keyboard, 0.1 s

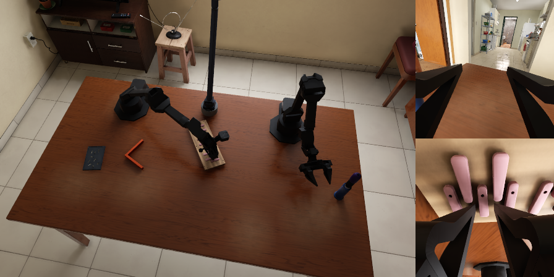R 24 1365 809, 28 96 10, -35 0 94, 24. L 515 1238 572, 16 0 -99, -99 -2 -16, 60. Camera 1395, -1 83 55, 100 1 0

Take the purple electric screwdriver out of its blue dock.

L> x1
